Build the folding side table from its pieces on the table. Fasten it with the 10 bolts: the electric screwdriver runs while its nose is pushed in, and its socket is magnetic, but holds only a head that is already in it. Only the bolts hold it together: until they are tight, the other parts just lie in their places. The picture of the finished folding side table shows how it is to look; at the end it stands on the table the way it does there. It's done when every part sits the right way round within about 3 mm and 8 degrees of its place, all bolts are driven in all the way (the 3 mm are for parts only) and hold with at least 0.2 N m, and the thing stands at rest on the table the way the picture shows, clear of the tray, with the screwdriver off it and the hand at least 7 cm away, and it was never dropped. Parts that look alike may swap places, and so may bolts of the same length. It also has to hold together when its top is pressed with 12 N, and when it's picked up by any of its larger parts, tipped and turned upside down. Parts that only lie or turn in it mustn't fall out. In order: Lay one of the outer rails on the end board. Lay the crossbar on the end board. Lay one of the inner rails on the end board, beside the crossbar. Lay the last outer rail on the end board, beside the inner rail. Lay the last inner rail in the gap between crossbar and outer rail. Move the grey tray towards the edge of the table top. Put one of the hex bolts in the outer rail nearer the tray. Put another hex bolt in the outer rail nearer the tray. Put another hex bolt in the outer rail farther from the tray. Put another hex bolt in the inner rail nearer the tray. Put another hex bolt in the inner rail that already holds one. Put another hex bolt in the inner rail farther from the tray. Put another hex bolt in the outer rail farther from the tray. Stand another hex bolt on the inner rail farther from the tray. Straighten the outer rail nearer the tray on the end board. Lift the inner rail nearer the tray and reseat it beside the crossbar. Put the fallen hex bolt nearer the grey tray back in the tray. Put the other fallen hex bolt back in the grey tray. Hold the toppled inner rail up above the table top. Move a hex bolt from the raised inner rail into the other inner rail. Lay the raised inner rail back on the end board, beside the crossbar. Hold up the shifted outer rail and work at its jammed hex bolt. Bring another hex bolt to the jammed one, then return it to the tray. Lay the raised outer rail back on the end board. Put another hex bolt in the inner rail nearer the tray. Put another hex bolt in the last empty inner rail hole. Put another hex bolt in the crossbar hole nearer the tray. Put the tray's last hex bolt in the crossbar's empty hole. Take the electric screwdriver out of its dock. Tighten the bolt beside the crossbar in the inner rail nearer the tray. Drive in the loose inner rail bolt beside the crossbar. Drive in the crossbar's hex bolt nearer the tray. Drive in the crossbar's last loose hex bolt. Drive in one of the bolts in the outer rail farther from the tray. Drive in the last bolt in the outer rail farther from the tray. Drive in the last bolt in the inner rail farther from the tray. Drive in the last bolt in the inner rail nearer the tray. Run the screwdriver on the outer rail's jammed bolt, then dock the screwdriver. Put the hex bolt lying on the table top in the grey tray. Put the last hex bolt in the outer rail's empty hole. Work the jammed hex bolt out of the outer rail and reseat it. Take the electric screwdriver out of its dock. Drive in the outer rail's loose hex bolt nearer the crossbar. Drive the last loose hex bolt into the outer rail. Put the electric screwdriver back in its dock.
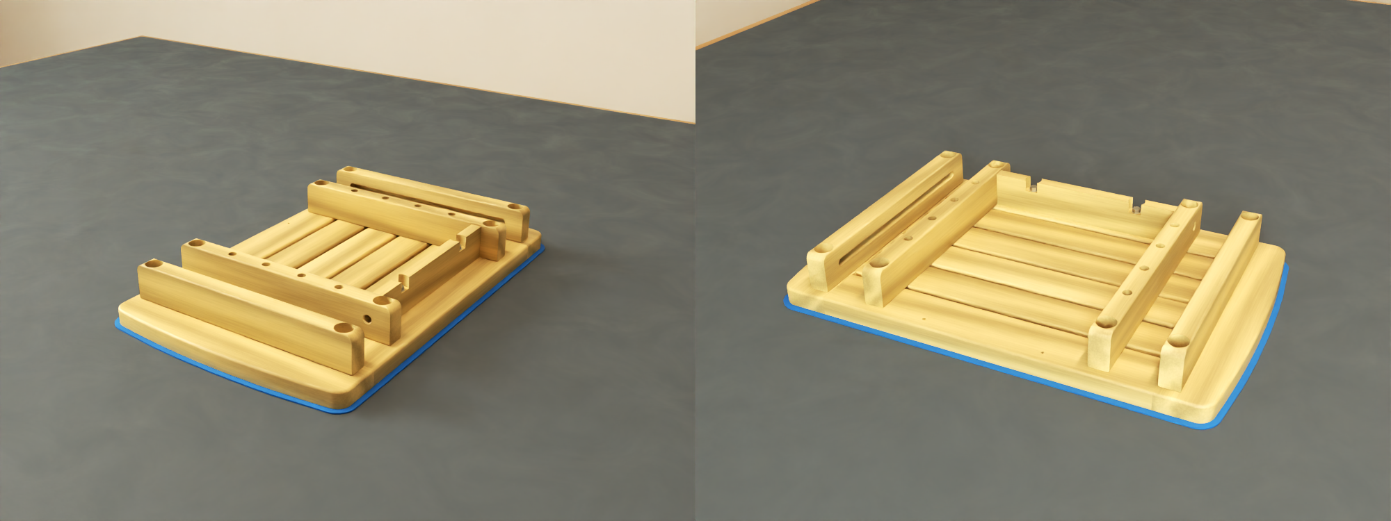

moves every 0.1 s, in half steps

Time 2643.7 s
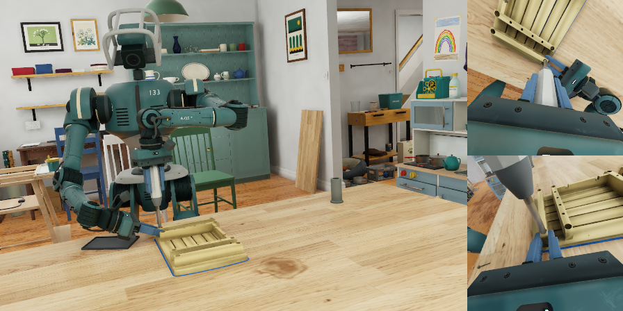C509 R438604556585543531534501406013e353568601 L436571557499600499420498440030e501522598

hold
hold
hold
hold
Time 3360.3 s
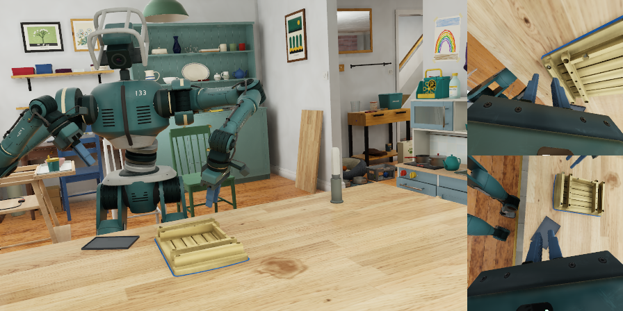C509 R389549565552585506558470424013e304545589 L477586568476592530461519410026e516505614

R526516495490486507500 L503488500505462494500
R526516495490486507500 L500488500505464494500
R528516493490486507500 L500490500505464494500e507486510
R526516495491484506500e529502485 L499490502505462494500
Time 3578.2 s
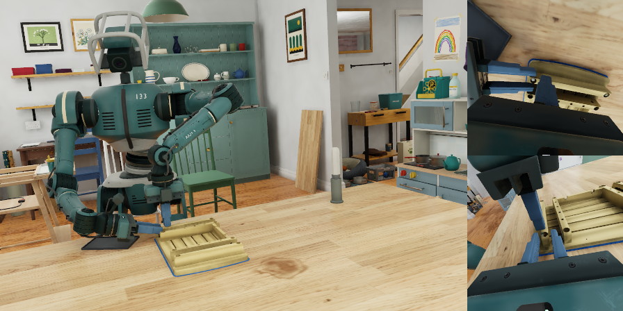C509 R437601555590529533535501406024e348572598 L442599558500600500594500535000e496507596

hold
hold
hold
hold
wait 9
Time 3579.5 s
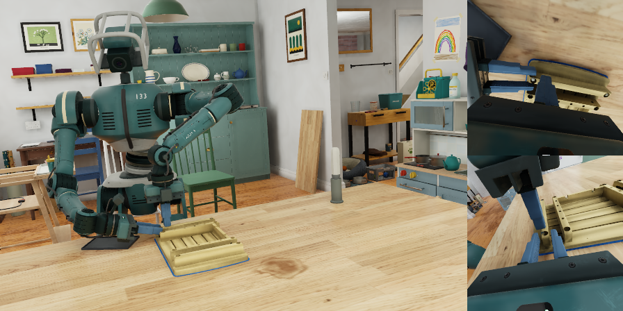C509 R437601555589530533535501406024e348572598 L442599558500600500594500535000e496507596

hold
hold
hold
hold
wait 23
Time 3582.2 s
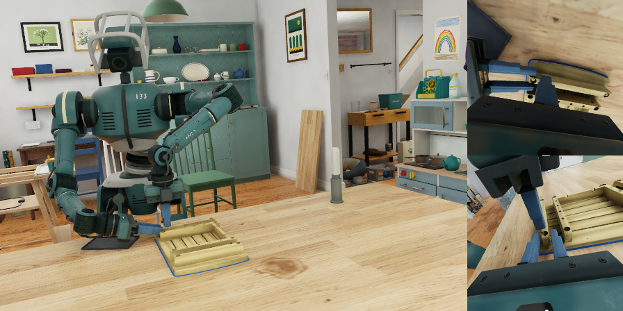C509 R437601555589530533535501406024e348572598 L442599558500600500594500535000e496507596

hold
hold
hold
hold
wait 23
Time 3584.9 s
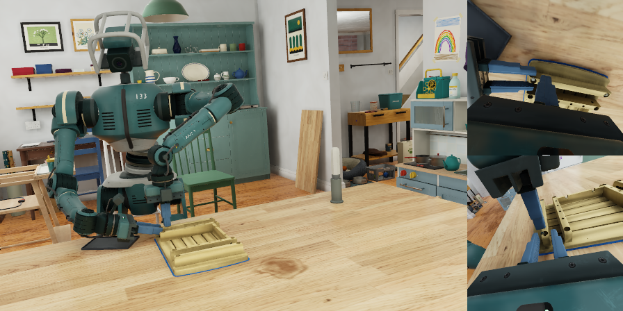C509 R437601555589530533535501406024e348572598 L442599558500600500594500535000e496507596

hold
hold
hold
hold
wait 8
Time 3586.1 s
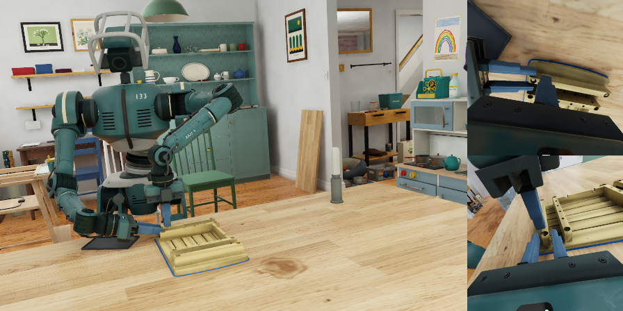C509 R437601555589530533535501406024e348572598 L442599558500600500594500535000e496507596

hold
hold
hold
hold
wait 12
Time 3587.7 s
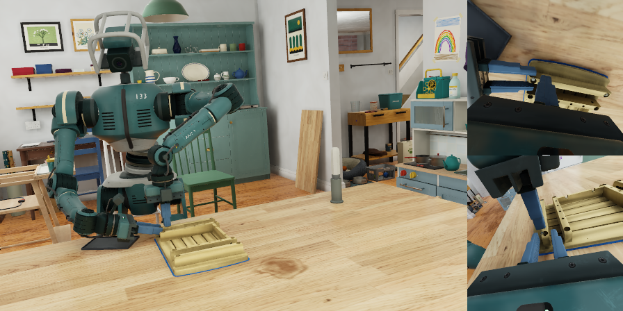C509 R437601555589530533535501406024e348572598 L442599558500600500594500535000e496507596

hold
hold
hold
hold
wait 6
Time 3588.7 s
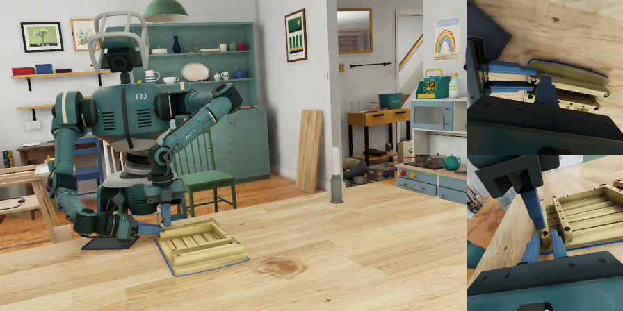C509 R437601555589530533535501406024e348572598 L442599558500600500594500535000e496507596

hold
hold
hold
hold
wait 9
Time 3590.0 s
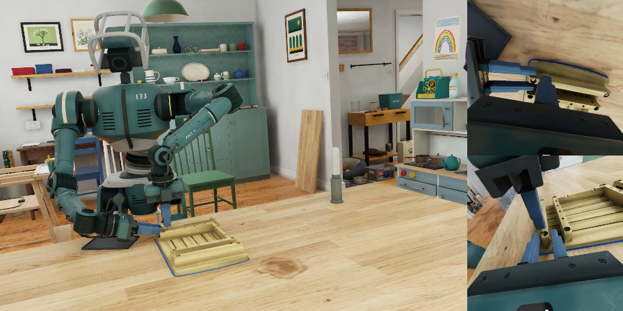C509 R437601555589530533535501406024e348572598 L442599558500600500594500535000e496507596

hold
hold
hold
hold
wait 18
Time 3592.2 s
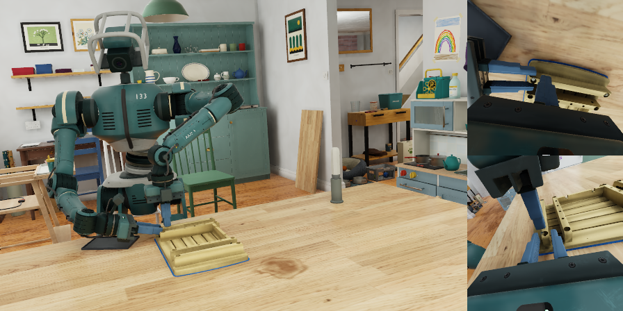C509 R437601555589530533535501406024e348572598 L442599558500600500594500535000e496507596

hold
hold
hold
hold
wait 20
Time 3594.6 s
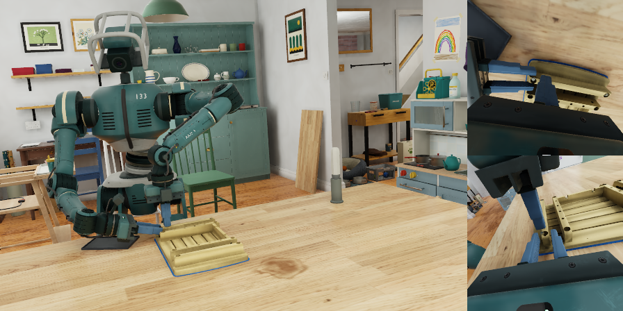C509 R437601555589530533535501406024e348572598 L442599558500600500594500535000e496507596

hold
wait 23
L501500498
L501498498
L501494498
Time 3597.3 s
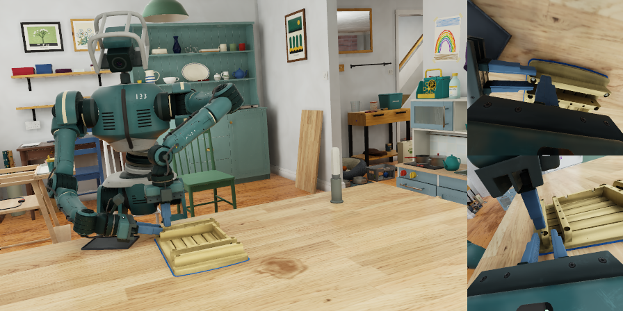C509 R437601555589530533535501406024e348572598 L442599558500600500594500535000e496507596

L497488498498498499514
L488478496498492499510
L480476493501490498500
L474484491501488498500
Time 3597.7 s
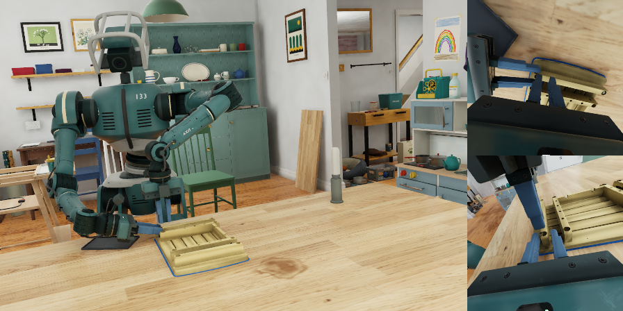C509 R437601555589530533535501406024e348572598 L440595557501600500592499539014e495506595

L476492495500490500500
L487498498
hold
hold
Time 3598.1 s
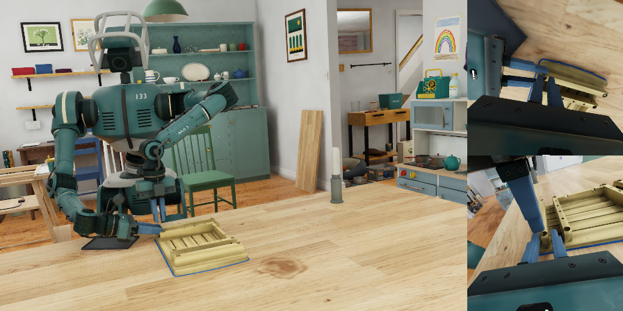C509 R437601555589530533535501406024e348572598 L437594556501600500590499543010e492505594

hold
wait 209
R497506500499500504500
R496514502498500506500
R497514500498500506500
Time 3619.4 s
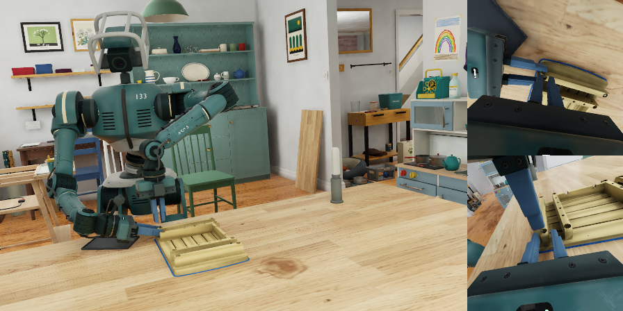C509 R437603555589533533535501406024e348572598 L437594556501600500590499543010e492506594

R498508499
R498502499
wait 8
R500500500500500500476
L501500498498504499500
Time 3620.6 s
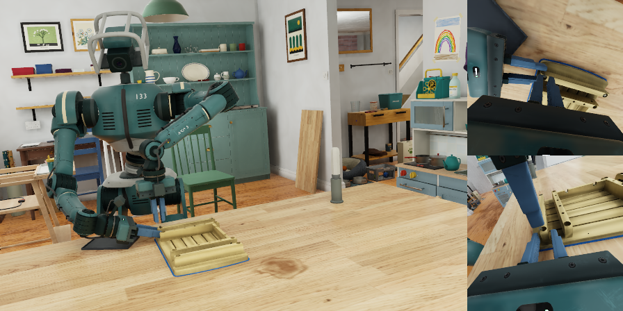C509 R437604555588534533535501406024e348572598 L437594556501600500590499543010e492506594

L500502497
L498506499500502500500
L500510500
L500510500
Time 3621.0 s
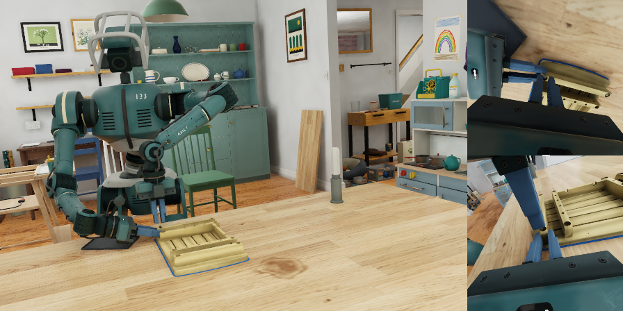C509 R437604555588533533535501406013e348572598 L437595556501600499591499542010e492506594

L500510500
L500510500
L501508498
hold
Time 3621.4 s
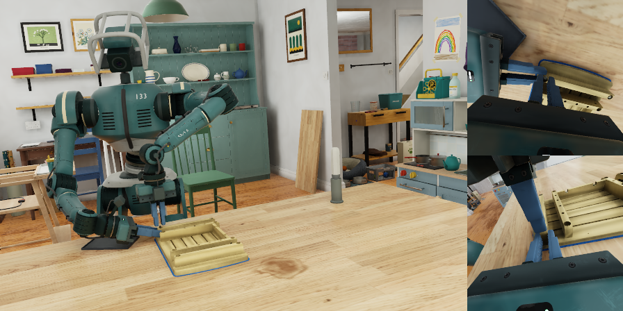C509 R437604555588533533535501406013e348572598 L437597556501600499591499542010e492507593

L500502500
hold
hold
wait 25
L500502500
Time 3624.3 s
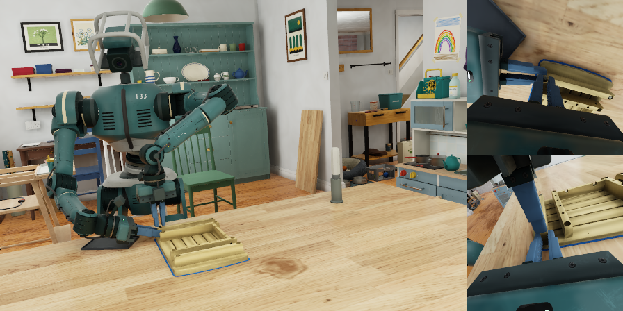C509 R437604555588534533535501406013e348572598 L437597556501600499591499542010e491508593

L500504500
L500506500e494496498
Re500500500
L499502502
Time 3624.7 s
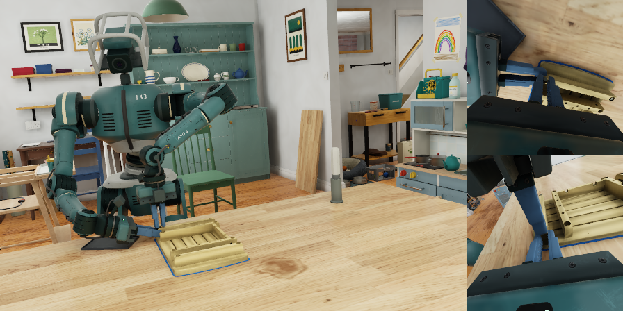C509 R436604555588534533535502406013e348573598 L437598556501600499591499542010e491507593

L499502502
hold
L498502499
L500502500
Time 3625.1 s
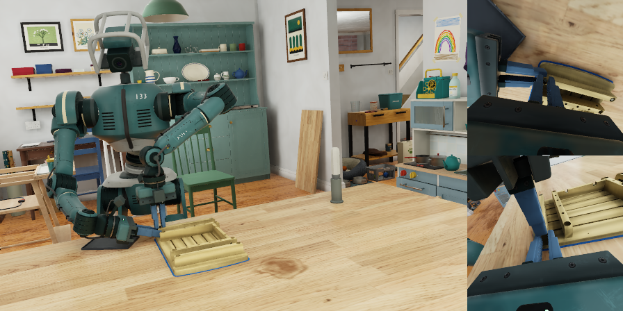C509 R437604555588534533535502406013e348572598 L437599556501600499591499542010e490507593

hold
hold
hold
hold
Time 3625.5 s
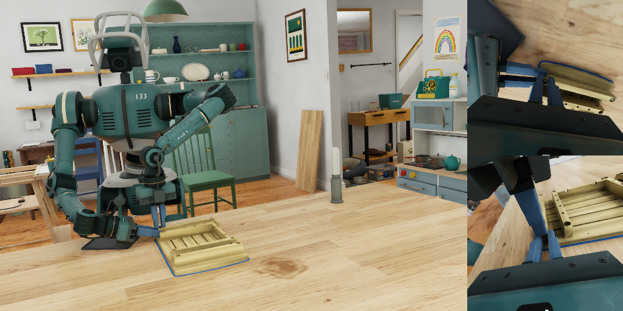C509 R437604555588533533535502406013e348572598 L437599556501600499591499542010e490507593

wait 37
L500502500
hold
hold
hold
hold
hold
hold
hold
hold
hold
hold
L501502498500500500490
hold
hold
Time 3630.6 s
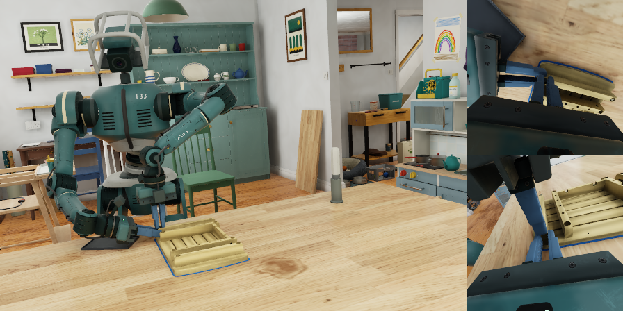C509 R437604555588533533534502406013e348572598 L437599556501600499591499542006e490507593

hold
hold
hold
hold
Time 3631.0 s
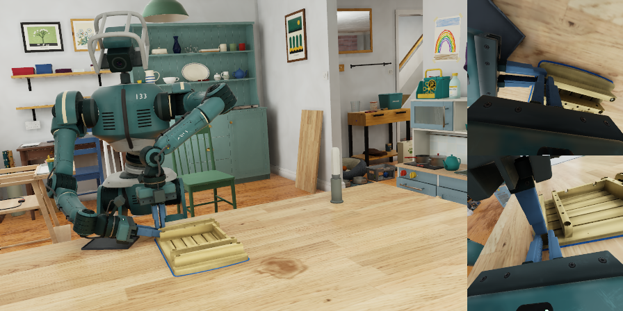C509 R437604555588534533534502406013e348572598 L437599556501600499591499542006e490507593

hold
hold
hold
hold
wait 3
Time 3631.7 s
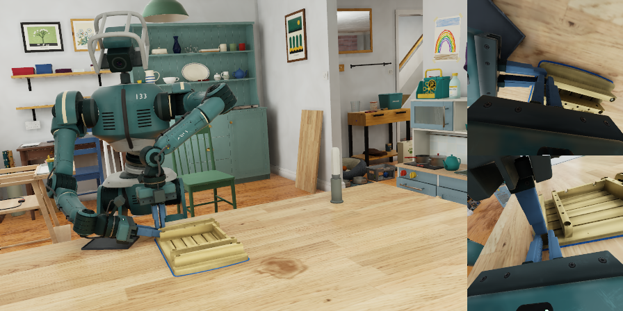C509 R437604555588534533534502406013e348572598 L437599556501600499591499542006e490507593

hold
hold
hold
hold
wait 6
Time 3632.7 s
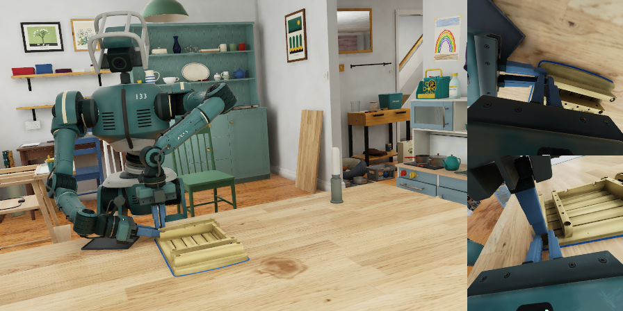C509 R437604555588534533534502406013e348572598 L437599556501600499591499542006e490507593

hold
hold
hold
hold
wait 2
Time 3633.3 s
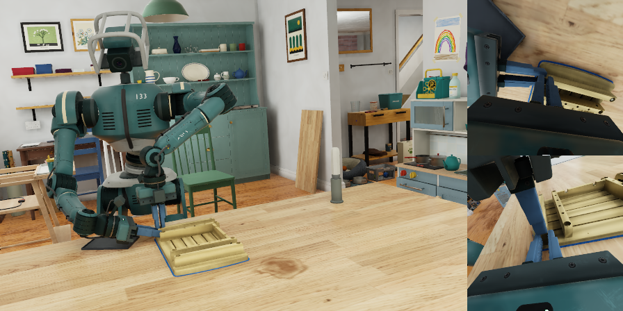C509 R437604555588534533534502406013e348572598 L437599556501600499591499542006e490507593

hold
hold
hold
hold
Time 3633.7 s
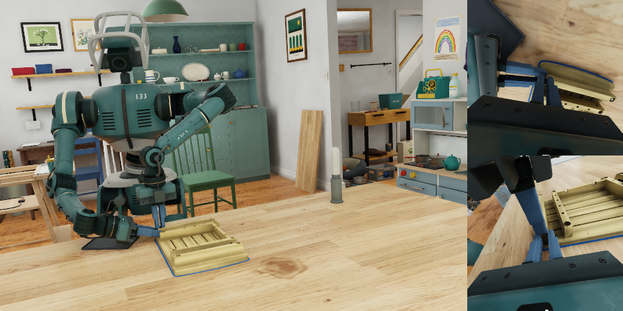C509 R437604555588534533534502406013e348572598 L437599556501600499591499542006e490507593

hold
hold
hold
hold
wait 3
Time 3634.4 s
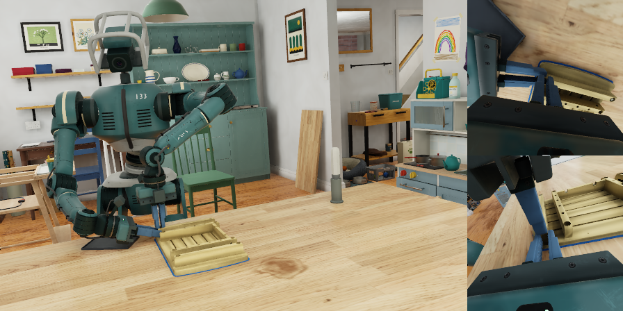C509 R437604555588534533534502406013e348572598 L437599556501600499591499542006e490507593

hold
hold
hold
hold
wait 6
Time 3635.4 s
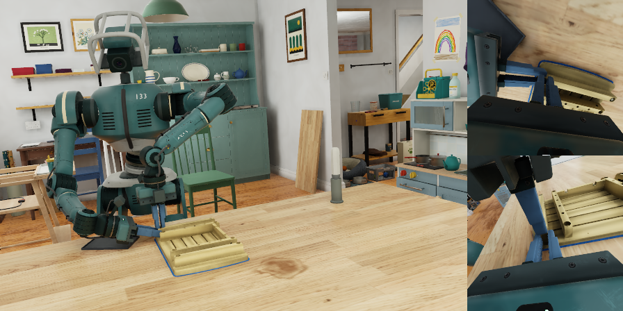C509 R437604555588534533534501406013e348572598 L437599556501600499591499542006e490507593

hold
hold
hold
hold
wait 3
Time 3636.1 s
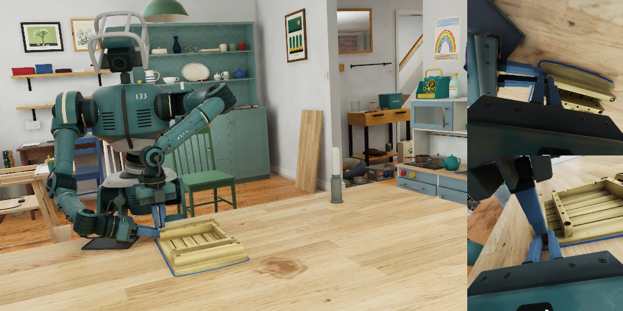C509 R437604555588534533534501406013e348572598 L437599556501600499591499542006e490507593

hold
hold
hold
hold
hold
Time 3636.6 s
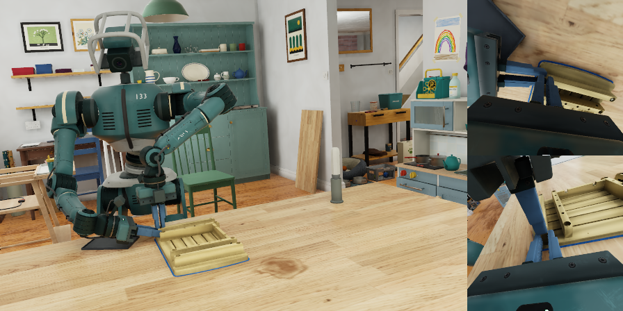C509 R437604555588534533534501406013e348572598 L437599556501600499591499542006e490507593

hold
hold
hold
hold
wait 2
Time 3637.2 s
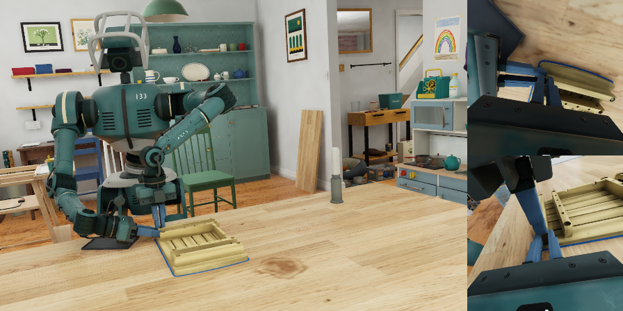C509 R437604555588534533534501406013e348572598 L437599556501600499591499542006e490507593

hold
hold
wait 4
R502500501
R502502501
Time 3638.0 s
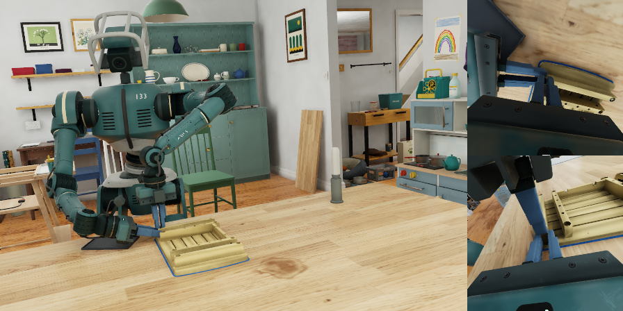C509 R437604555588534533534501406013e348572598 L437599556501600499591499542006e490507593

hold
hold
R502504501
L500500500
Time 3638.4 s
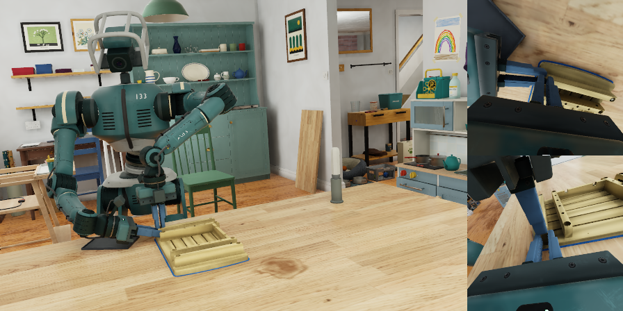C509 R437604555588533533534501406013e348572598 L437599556501600499591499542006e490507593

R502506501500500500500
hold
hold
hold
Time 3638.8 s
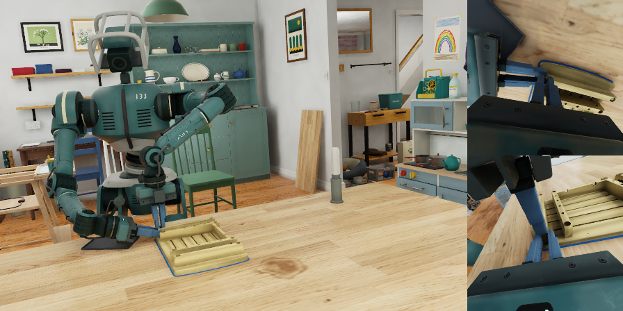C509 R437604555588533533534501406013e348572598 L437599556501600499591499542006e490507593

hold
hold
hold
hold
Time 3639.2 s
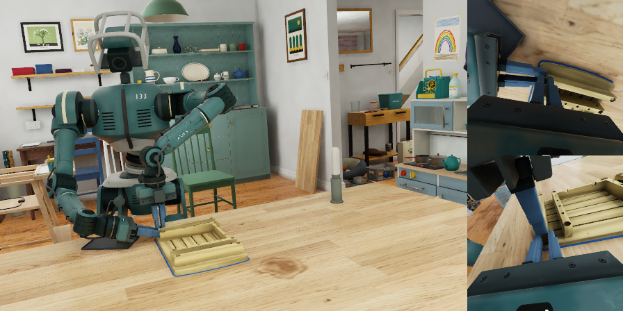C509 R437604555589533533534501406013e348572598 L437599556501600499591499542006e490507593

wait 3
L500498500
R502508501
L500496500
L498494499
hold
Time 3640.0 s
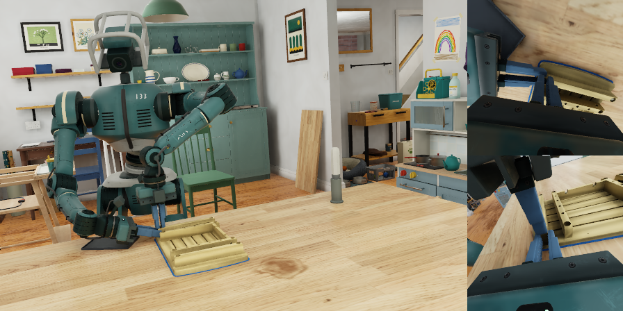C509 R437604555589533533534501406013e348572598 L437599556501600499591499542006e490507593

R500510503
hold
hold
hold
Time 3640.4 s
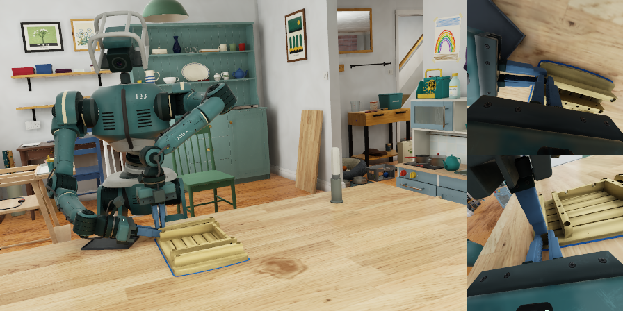C509 R437604555589532533534501406013e348572598 L437599556501600499591499542006e490507593

hold
hold
hold
hold
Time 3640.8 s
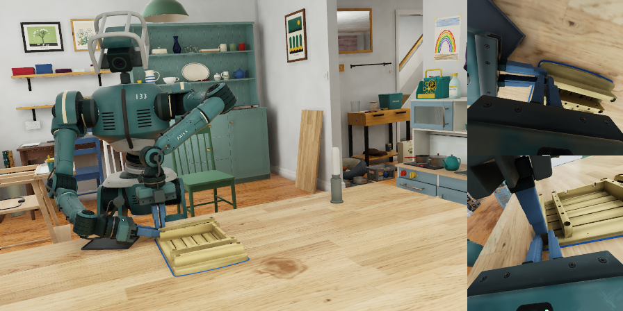C509 R437604555589532533534501406013e348572598 L437599556501600499591499542006e490507593

hold
hold
R499510502499500504500
hold
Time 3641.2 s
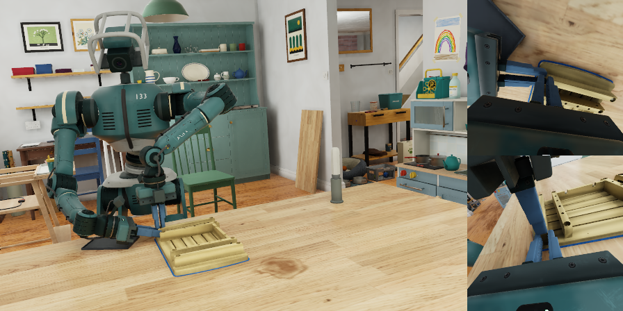C509 R437604555589532533534501406013e348572598 L437599556501600499591499542006e490507593

R499512502
L500494500
hold
hold
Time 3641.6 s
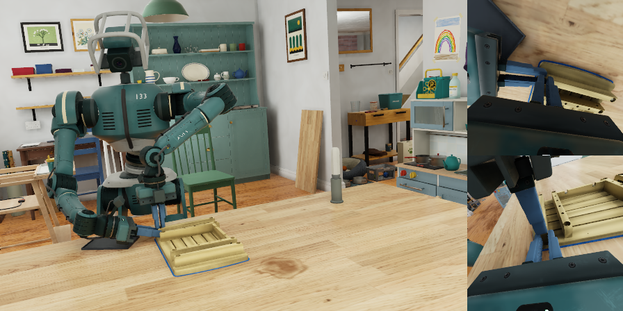C509 R437604555589533533534501406013e348572598 L437599556501600499591499542006e490507593

hold
hold
hold
hold
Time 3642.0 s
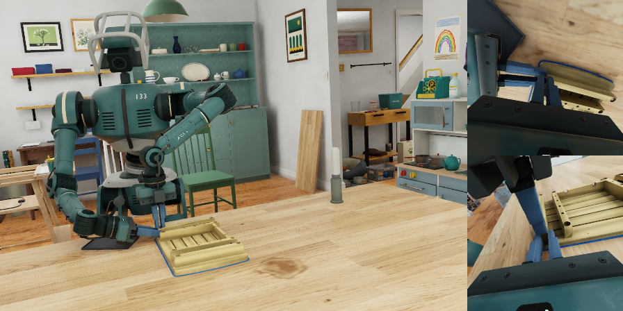C509 R437604555589533533534501406013e348572598 L437599556501600499591499542006e490507593

hold
hold
hold
hold
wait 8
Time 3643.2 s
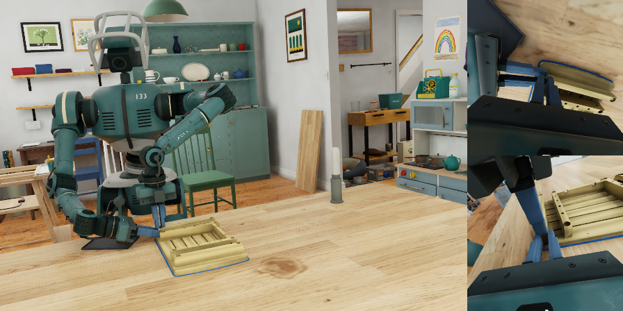C509 R437604555589533533534501406013e348572598 L437599556501600499591499542006e490507593

hold
hold
hold
hold
hold
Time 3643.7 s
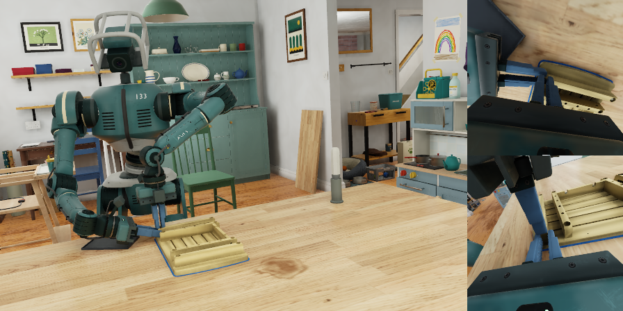C509 R437604555589533533534501406013e348572598 L437599556501600499591499542006e490507593

hold
hold
hold
hold
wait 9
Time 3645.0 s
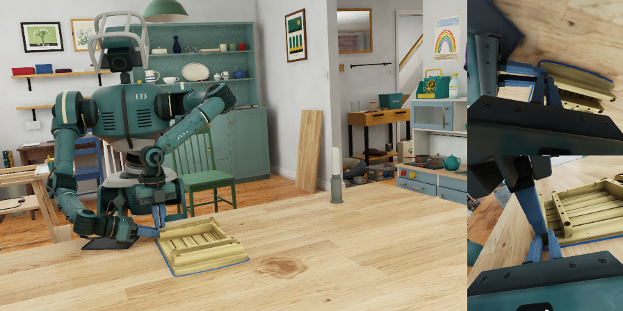C509 R437604555589533533534501406013e348572598 L437599556501600499591499542006e490507593

hold
hold
hold
hold
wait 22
